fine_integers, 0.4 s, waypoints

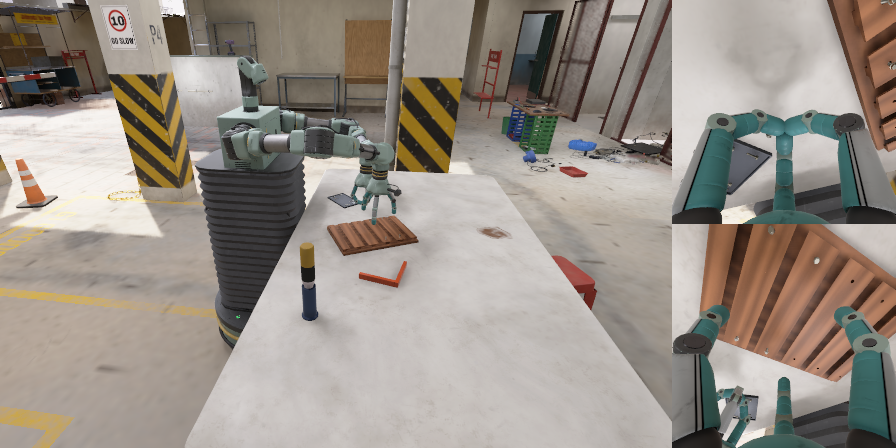R 567 -168 94, -2 3 -100, -92 -38 0, 123, tips 0 -72 150, 59 34 151, -60 35 151. L 499 17 37, -5 -14 -99, 37 -92 11, 0, tips 0 9 131, 7 -3 131, -7 -4 131. Base. Camera 585 -1430 702, -13 88 -47, 99 14 0
56734,-16841,9385,-25996,17339,486,12341,0,-7202,14959,5918,3389,15077,-5963,3451,15086,49932,1707,3663,29620,5667,-1200,32,0,860,13110,690,-325,13081,-738,-369,13078,0,0,0

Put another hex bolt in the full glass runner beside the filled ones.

55749,-13710,11130,-22684,20038,2187,11387,0,-6723,14871,5439,3133,14987,-5455,3143,14977,50888,592,5323,25560,16440,-6385,52,0,707,13012,407,-236,12929,-458,-275,12924,3,-9,1
